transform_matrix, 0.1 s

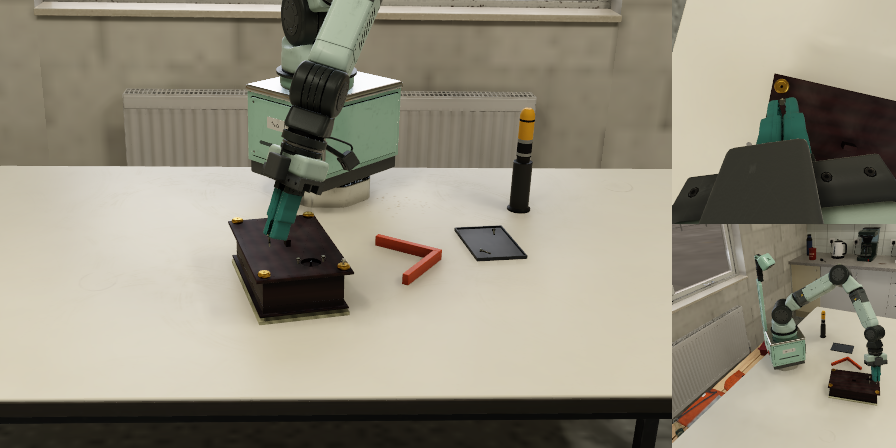R 338 -472 149, -5 -35 -93, -99 16 0, 6. Camera 1315 -1418 710, -62 69 -38, 74 68 2
matrix: -0.149 -0.987 -0.054 0.338 -0.922 0.158 -0.352 -0.472 0.356 -0.002 -0.934 0.149; gripper: 0.006

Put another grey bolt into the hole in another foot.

matrix: -0.146 -0.987 -0.062 0.337 -0.906 0.159 -0.392 -0.486 0.397 -0.001 -0.918 0.137; gripper: 0.000
